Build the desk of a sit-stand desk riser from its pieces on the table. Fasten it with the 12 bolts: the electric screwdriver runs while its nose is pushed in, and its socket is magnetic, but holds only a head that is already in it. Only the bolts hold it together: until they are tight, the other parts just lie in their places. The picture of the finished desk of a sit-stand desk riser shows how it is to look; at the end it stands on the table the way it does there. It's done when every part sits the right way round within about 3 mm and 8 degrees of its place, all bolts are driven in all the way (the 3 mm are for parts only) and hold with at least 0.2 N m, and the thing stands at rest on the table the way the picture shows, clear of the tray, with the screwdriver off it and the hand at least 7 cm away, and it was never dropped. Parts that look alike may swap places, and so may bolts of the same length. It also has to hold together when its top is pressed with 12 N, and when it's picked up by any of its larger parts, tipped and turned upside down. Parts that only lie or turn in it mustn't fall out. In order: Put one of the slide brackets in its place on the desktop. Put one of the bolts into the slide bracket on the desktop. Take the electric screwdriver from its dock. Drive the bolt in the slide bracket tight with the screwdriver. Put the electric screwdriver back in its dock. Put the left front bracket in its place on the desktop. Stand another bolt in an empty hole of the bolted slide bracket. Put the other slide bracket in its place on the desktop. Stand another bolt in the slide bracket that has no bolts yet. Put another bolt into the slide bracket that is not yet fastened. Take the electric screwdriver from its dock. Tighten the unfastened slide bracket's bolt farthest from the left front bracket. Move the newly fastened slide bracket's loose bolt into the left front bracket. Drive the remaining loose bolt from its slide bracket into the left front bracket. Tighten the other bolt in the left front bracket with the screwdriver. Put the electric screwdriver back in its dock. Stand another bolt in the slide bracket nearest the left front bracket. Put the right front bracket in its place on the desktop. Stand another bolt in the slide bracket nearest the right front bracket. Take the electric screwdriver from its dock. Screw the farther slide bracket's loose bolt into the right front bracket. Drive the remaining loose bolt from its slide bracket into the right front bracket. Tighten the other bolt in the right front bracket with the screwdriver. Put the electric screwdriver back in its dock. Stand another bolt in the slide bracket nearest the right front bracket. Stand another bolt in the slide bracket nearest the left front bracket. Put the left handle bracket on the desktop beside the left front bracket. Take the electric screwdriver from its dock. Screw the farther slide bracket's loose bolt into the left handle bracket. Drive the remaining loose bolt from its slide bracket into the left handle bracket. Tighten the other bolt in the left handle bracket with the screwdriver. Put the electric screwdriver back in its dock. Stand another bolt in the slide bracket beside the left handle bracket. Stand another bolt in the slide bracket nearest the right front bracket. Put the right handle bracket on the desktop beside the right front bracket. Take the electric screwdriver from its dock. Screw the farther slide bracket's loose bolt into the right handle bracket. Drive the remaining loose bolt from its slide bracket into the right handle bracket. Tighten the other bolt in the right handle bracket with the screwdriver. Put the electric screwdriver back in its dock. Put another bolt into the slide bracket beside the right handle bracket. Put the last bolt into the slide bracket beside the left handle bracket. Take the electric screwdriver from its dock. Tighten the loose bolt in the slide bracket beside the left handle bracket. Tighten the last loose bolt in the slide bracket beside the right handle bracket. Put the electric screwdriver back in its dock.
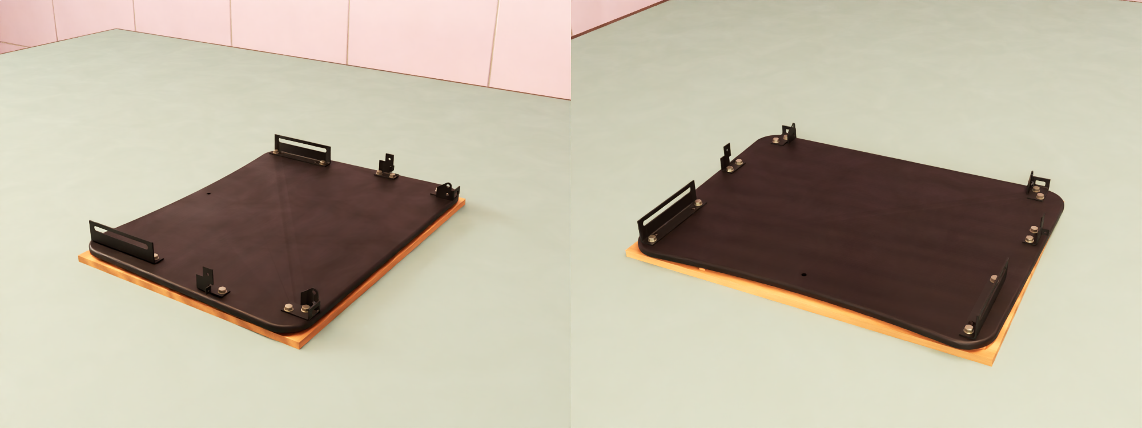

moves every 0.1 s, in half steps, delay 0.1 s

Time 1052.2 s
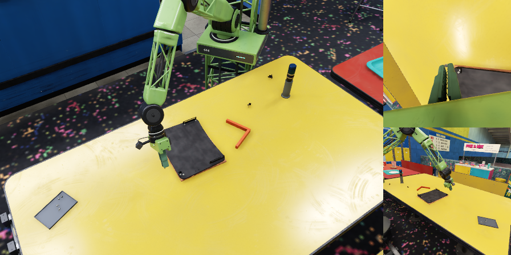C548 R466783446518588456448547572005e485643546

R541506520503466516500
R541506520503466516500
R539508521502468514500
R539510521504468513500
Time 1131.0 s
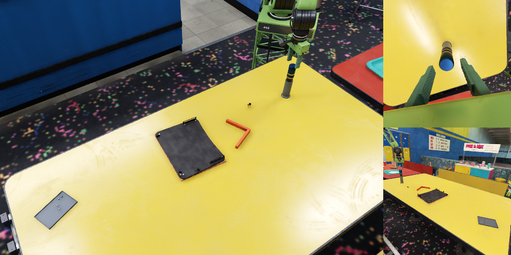C548 R617756582500600500461500592058e623596644

R502552499500500500497
R499550498
R499548498
R500538500
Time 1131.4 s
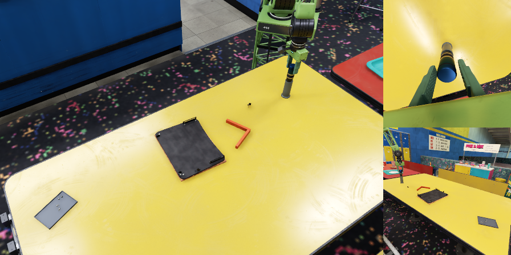C548 R617767581500600500461500592048e622602636

R500530500
R500516500
R500504500500500500503
R500500500500500500503
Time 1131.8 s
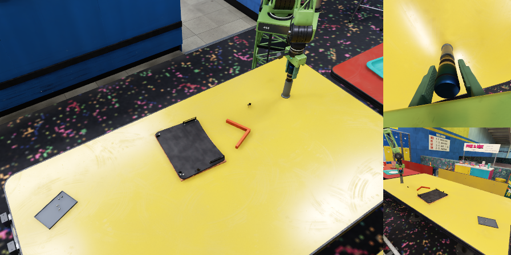C548 R617773581500600500461500592048e622606630

R500500500500500500460
R500500500500500500460
R500500500500500500461
hold
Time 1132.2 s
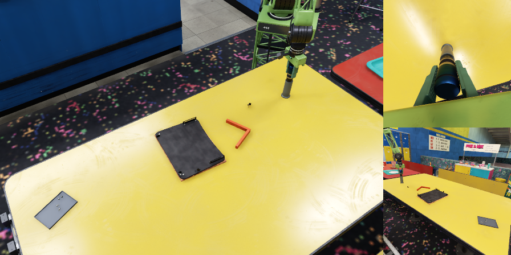C548 R617773581500600500461500592036e622606630

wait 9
R500496500
R500486500
R500468500
R502444499
